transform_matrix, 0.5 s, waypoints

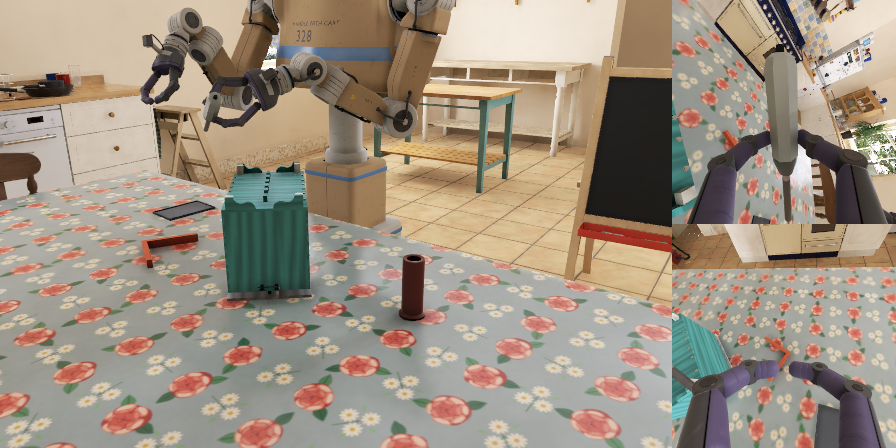R 519 -170 330, 63 20 -75, 12 -98 -15, 9, tips 0 -13 130, 0 13 130. L 515 51 332, 87 -38 -32, 9 -52 85, 23, tips 0 21 145, 0 -19 146. Base. Camera 1268 1015 494, -72 -61 -33, -64 77 -1
right matrix: 0.769 0.125 0.627 0.519 -0.003 -0.980 0.199 -0.170 0.639 -0.155 -0.754 0.330; gripper: 0.009; thumb: 0.000 -0.013 0.130; index: 0.000 0.013 0.130
left matrix: 0.487 0.094 0.868 0.515 0.769 -0.517 -0.376 0.051 0.414 0.851 -0.324 0.332; gripper: 0.023; thumb: 0.000 0.021 0.145; index: 0.000 -0.019 0.146
base: 0.000 0.000 0.000

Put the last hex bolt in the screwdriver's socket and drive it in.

right matrix: 0.767 0.079 0.637 0.525 -0.063 -0.979 0.196 -0.173 0.639 -0.190 -0.746 0.337; index: 0.000 0.012 0.130
left matrix: 0.487 0.093 0.868 0.515 0.769 -0.517 -0.376 0.051 0.414 0.851 -0.323 0.333; gripper: 0.008; thumb: 0.000 -0.005 0.134; index: 0.000 0.020 0.124
